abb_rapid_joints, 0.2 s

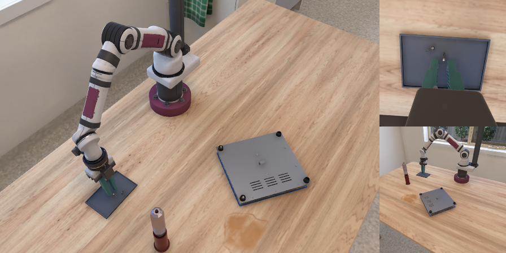R joints 78 48 91 2 46 -103, 127 -440 33, 16 0 -99, 3 -100 0, 13. Camera 638 -694 986, -39 50 -77, 78 62 1
MoveAbsJ [78.5,48.4,91.2,1.6,46.2,-102.9], vmax, fine, tool0;
g_MoveTo 12.8;

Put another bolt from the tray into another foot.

MoveAbsJ [78.6,49.4,90.9,2.1,45.4,-103.1], vmax, fine, tool0;
